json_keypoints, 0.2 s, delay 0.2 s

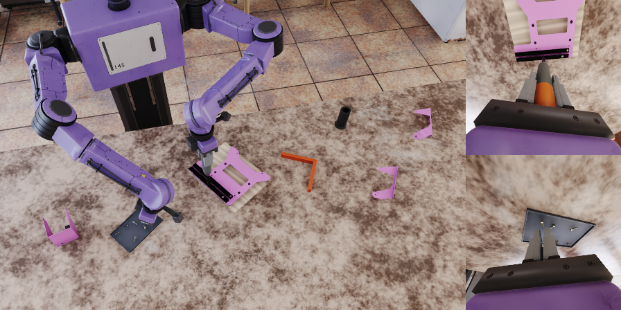R 538 -150 793, -21 -28 -94, 80 -60 0, 8. L 499 85 951, 1 0 -100, 100 10 1, 30. Base. Camera 1151 -114 1932, -52 23 -82, 41 91 0
{"right": {"points": [563.4, -116.1, 905.7, 526.9, -141.2, 793.3, 549.3, -157.9, 793.3]}, "left": {"points": [498.0, 84.3, 1070.6, 524.0, 86.9, 950.8, 474.2, 82.1, 950.3]}, "base": [0.0, 0.0, 0.000]}

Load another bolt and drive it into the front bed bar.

{"right": {"points": [564.0, -116.1, 905.4, 527.0, -140.9, 793.0, 550.3, -158.2, 793.0]}, "left": {"points": [498.5, 84.6, 1066.1, 519.3, 86.6, 946.3, 479.4, 82.7, 946.0]}}
